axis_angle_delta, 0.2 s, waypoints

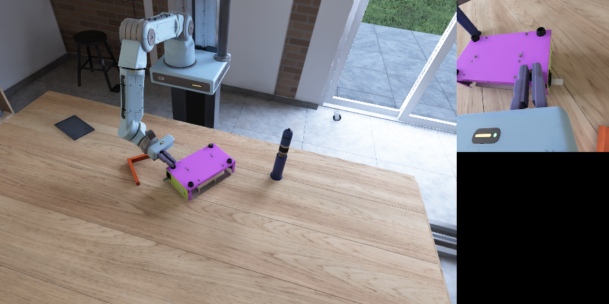R 679 212 90, 34 91 -24, 94 -35 0, 6. Base. Camera 1326 542 825, -71 -14 -69, -26 96 7

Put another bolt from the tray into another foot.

position: -0.1 -0.1 -0.1; rotation: -0.61 -0.61 -0.51 0.1; gripper: 0.0
base: 0.0 0.0 0.0
